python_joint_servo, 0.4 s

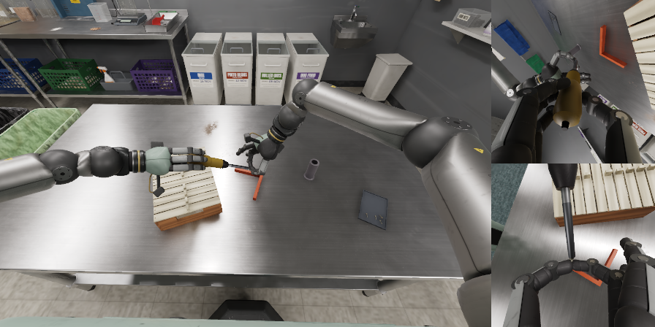R joints 84 24 -88 76 -70 21 126, 574 -5 168, -16 50 -85, 95 31 0, 0, tips 0 -9 129, 23 78 145, 0 5 131, -23 84 143. L joints 93 76 -115 121 -8 18 31, 524 152 262, 37 -85 -37, 47 52 -72, 30, tips 0 20 144, 23 -13 144, 0 -28 146, -23 -14 145. Torso joints 732. Base. Camera 134 3 696, 66 1 -75, 2 -100 0
right.servo_j([1.464, 0.417, -1.532, 1.318, -1.220, 0.366, 2.199])
right.gripper.move(0.000)
right.move_thumb(0.000, -0.009, 0.129)
right.move_index(0.023, 0.078, 0.145)
right.move_middle(0.000, 0.005, 0.131)
right.move_ring(-0.023, 0.084, 0.143)
left.servo_j([1.631, 1.335, -1.999, 2.103, -0.147, 0.320, 0.548])
left.gripper.move(0.030)
left.move_thumb(0.000, 0.020, 0.144)
left.move_index(0.023, -0.013, 0.144)
left.move_middle(0.000, -0.028, 0.146)
left.move_ring(-0.023, -0.014, 0.145)
torso.move(0.732)
base.move(0.000, 0.000, 0.000)

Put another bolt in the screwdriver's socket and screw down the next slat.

right.servo_j([1.464, 0.416, -1.531, 1.319, -1.219, 0.367, 2.200])
right.move_thumb(0.000, -0.003, 0.125)
right.move_middle(0.000, -0.003, 0.126)
right.move_ring(-0.023, 0.088, 0.140)
left.servo_j([1.613, 1.311, -2.000, 2.097, -0.126, 0.302, 0.548])
left.gripper.move(0.015)
left.move_thumb(0.000, -0.008, 0.131)
left.move_index(0.023, -0.007, 0.142)
left.move_middle(0.000, 0.003, 0.134)
left.move_ring(-0.023, -0.007, 0.142)
